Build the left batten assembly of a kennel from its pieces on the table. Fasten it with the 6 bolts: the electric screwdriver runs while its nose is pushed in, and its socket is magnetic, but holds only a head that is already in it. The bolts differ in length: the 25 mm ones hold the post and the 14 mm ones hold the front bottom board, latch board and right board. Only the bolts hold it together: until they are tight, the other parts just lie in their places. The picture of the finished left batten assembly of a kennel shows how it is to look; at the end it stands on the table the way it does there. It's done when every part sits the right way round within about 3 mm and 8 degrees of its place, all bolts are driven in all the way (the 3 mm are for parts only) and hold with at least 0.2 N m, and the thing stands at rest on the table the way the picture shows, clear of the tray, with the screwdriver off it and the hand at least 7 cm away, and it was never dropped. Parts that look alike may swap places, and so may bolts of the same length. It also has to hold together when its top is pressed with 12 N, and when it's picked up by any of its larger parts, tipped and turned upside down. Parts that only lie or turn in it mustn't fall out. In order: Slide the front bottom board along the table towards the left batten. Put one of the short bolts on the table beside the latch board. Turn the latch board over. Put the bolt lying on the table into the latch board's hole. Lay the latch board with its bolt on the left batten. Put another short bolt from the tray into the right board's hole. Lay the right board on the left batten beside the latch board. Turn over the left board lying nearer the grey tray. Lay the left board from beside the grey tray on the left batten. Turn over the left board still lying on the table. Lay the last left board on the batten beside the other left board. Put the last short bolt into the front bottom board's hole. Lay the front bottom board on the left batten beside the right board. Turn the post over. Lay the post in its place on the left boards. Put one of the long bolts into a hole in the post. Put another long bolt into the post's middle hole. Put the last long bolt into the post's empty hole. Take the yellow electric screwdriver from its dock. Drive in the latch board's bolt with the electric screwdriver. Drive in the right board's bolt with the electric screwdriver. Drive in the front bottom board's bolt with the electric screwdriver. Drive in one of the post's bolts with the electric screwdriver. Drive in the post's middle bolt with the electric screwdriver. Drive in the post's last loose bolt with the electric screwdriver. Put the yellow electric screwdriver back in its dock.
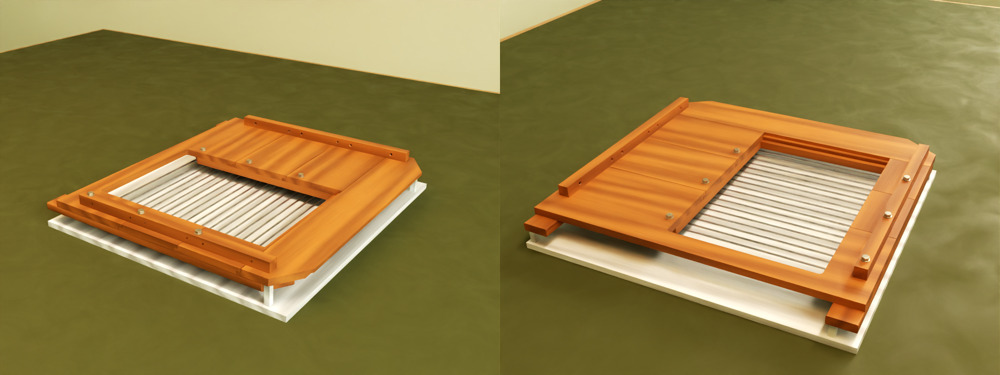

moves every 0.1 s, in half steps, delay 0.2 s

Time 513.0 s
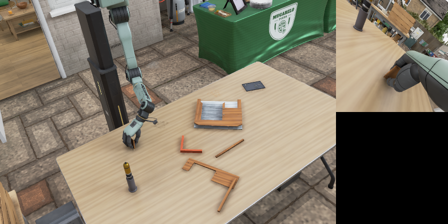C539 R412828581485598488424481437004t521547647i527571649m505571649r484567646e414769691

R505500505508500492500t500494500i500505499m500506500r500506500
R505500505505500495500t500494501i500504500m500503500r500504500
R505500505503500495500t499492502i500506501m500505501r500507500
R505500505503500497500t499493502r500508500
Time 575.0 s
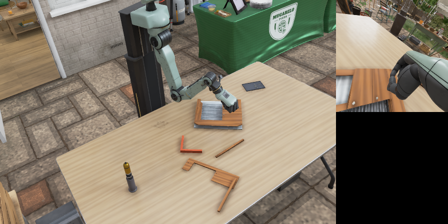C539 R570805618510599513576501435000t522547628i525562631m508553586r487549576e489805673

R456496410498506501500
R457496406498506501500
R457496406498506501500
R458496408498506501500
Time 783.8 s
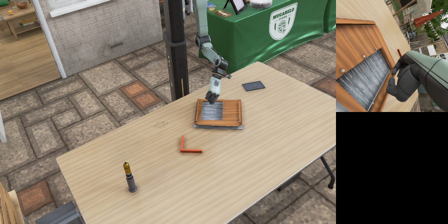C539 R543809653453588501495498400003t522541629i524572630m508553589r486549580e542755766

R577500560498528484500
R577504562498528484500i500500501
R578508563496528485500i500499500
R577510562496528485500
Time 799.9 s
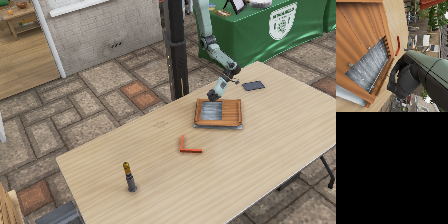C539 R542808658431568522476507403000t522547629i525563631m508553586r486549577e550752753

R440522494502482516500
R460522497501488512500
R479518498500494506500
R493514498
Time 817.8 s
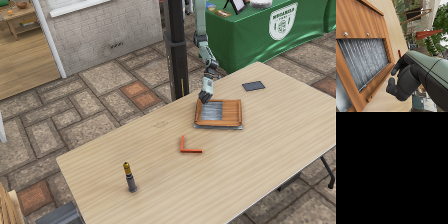C539 R528811656444582490518500402001t522542629i524571631m508552590r486548579e539756776

hold
hold
hold
hold
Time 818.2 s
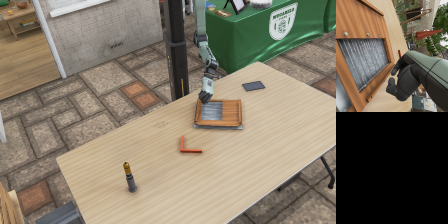C539 R528811656444582490518500402001t522542629i524571631m508552590r486548579e539756776

hold
hold
hold
hold
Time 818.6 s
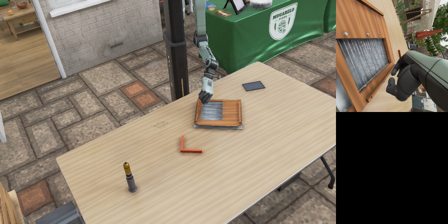C539 R528811656444582490518500402001t522542629i524571631m508552590r486548579e539756776

hold
hold
hold
hold
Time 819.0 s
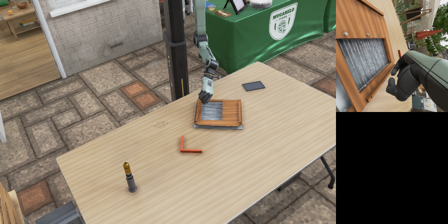C539 R528811656444582490518500402001t522542629i524571631m508552590r486548579e539756776

hold
hold
hold
hold
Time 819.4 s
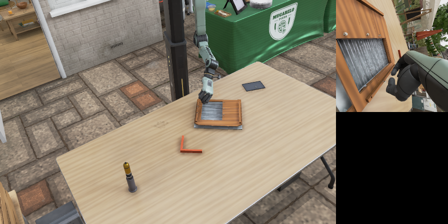C539 R528811656444582490518500402001t522542629i524571631m508552590r486548579e539756776

hold
hold
hold
hold
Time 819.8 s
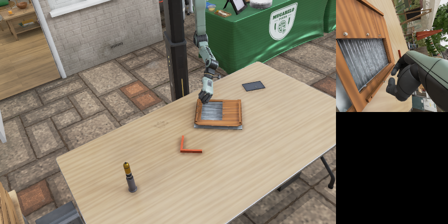C539 R528811656444582490518500402001t522542629i524571631m508552590r486548579e539756776

hold
hold
hold
hold
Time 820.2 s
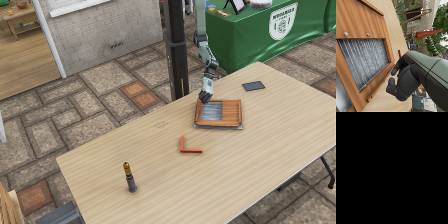C539 R528811656444582490518500402001t522542629i524571631m508552590r486548579e539756776

hold
hold
hold
hold
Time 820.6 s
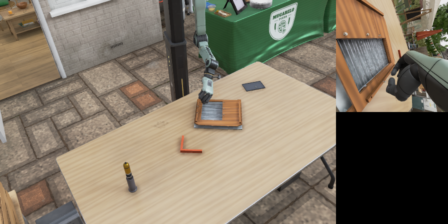C539 R528811656444582490518500402001t522542629i524571631m508552590r486548579e539756776

hold
hold
hold
hold
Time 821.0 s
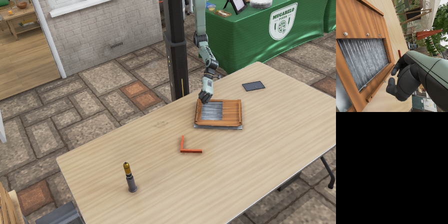C539 R528811656444582490518500402001t522542629i524571631m508552590r486548579e539756776

hold
hold
hold
hold
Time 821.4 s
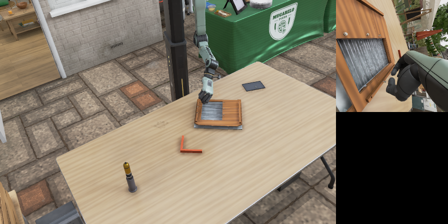C539 R528811656444582490518500402001t522542629i524571631m508552590r486548579e539756776

hold
hold
hold
hold
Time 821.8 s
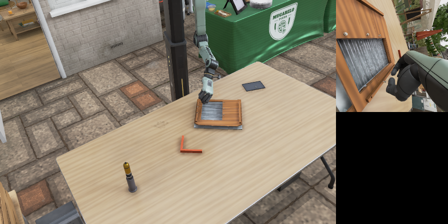C539 R528811656444582490518500402001t522542629i524571631m508552590r486548579e539756776

R505498503
R515498508499504498500
R530496519500508494500
R547492528501512489500
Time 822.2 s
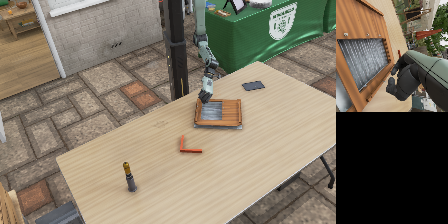C539 R528811657444582490517500401001t522542629i524571631m508552590r486548580e539756776

R564490536500516485500
R577492545501518481500
R582496550501520481500
R584496549501522481500
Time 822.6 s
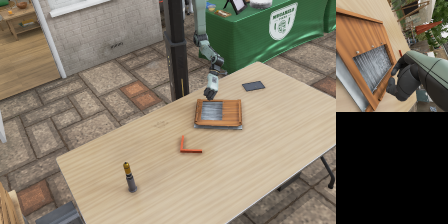C539 R540809664451587495507498400001t522542629i524571631m508552590r486548580e539756778

R584498549501522481500
R585500551498520480500
R585504553498520480500
R588508554498522480500
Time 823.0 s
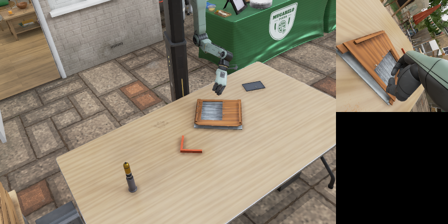C539 R559809675463593501491498400001t522542629i524571631m508552590r486548580e538756780

R588512554497522480500
R587512553497520480500
R587512551497520480500
R585512551497520480500
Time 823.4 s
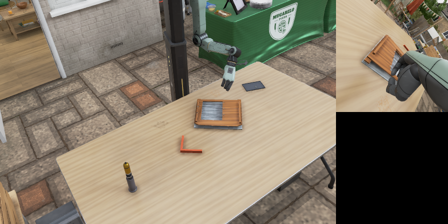C539 R578811687477597502475497403001t522542629i524571631m508552590r486548580e538756781

R585514553495520481500
R588516554493520483500
R586520555493520483500
R585524553493520483500
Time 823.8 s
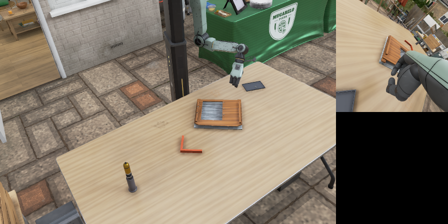C539 R595813697490599500462496408001t522542629i524571631m508552590r486548580e540756779

R585526551493520481500
R583528552493520483500
R575532547494518485500
R565534540494516487500
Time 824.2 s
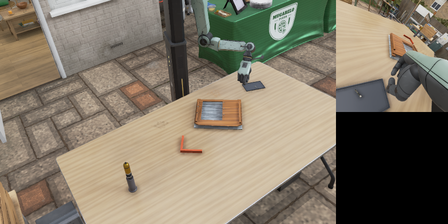C539 R616819711503600493446496416001t522542629i524571631m508552590r486548580e548756776

R550534530495512491500
R533532520496506493500
R515526510
R505518503501502498500
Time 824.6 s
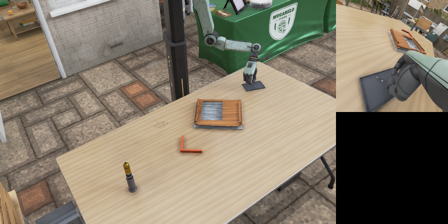C539 R628825718509599487437496422001t522542629i524571631m508552590r486548580e558754775

R500510500
R500504500
hold
hold
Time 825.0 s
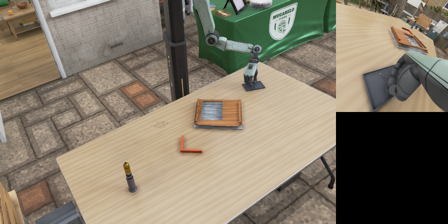C539 R630830719511598487436497424001t522542629i524571631m508552590r486548580e561754775

hold
hold
hold
hold
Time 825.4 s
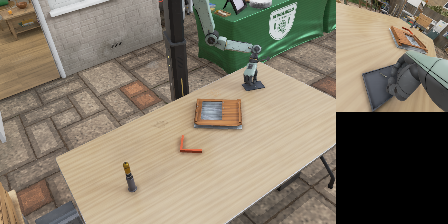C539 R631830719511598487436497424001t522542629i524571631m508552590r486548580e561754775

hold
hold
hold
hold
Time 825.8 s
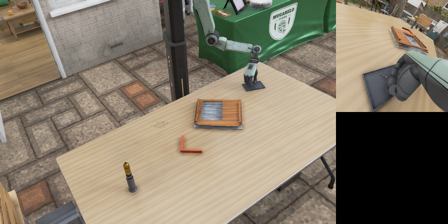C539 R631830719511598487436497424001t522542629i524571631m508552590r486548580e560754775

hold
hold
hold
hold
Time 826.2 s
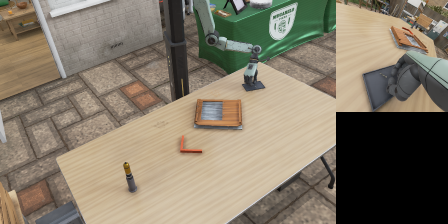C539 R631830719511598487436497424001t522542629i524571631m508552590r486548580e560754775

hold
hold
hold
hold
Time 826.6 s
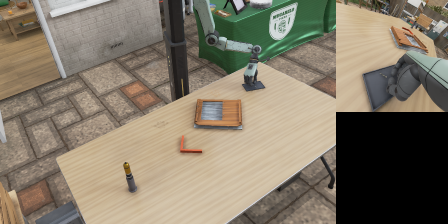C539 R631830719511598487436497424001t522542629i524571631m508552590r486548580e560754775

hold
hold
hold
hold
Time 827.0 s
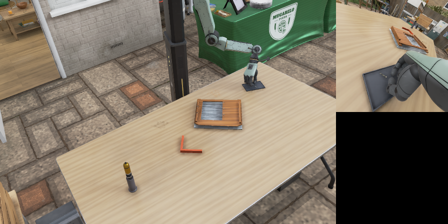C539 R631830719511598487436497424001t522542629i524571631m508552590r486548580e560754775

R505502496
R510504491500498500500
R515506486
R519508484
R515510487
R510510491
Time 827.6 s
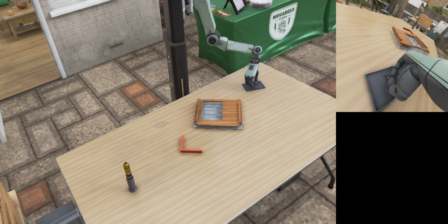C539 R633830718511598487436497423001t522542629i524571631m508552590r486548580e563753774

R505508496
R502506499
R500504500
hold
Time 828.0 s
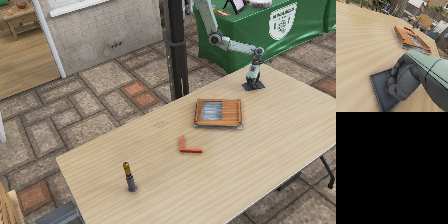C539 R635833715511599487436497423001t522542629i524571631m508552590r486548580e567752772

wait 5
Rt499500501
Rt499501501i500498500
Rt500504500i501495500
Rt500504500
Rt500504500i500495500
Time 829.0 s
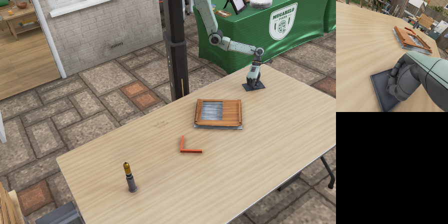C539 R635833715511598487436497423000t522542629i524570631m508552590r486548580e567752772

R500496500t500503500i500496500
Rt500503500
R500504500t500501500i500499500
Rt500501499i500497498m500500498r500500499
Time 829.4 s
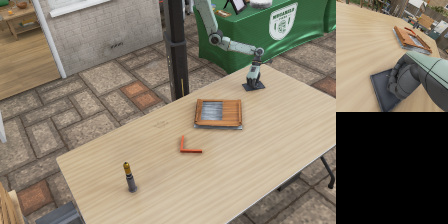C539 R635833716511599487436497423000t522547629i525564631m508552590r486548580e567752772

R500502500m500500497r500500497
Rm500500496
Ri500498500m500500497r500500497
Rm500500497r500501498
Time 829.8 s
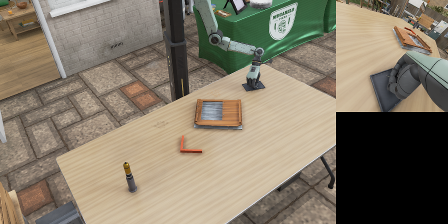C539 R635833715511598487436497423000t522547628i525563630m508552588r486548578e567752772

R500500500i500499500
R500498500
R500494500
R499486502m500500501
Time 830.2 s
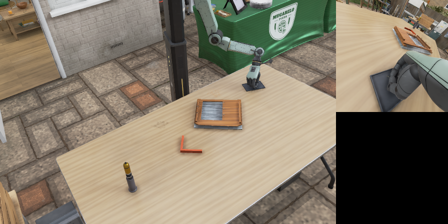C539 R635833715511598487436497423000t522547628i525562631m508552584r486549575e567752772

R492478508r500500501
R482474517
R478478519m500500501
R481484516
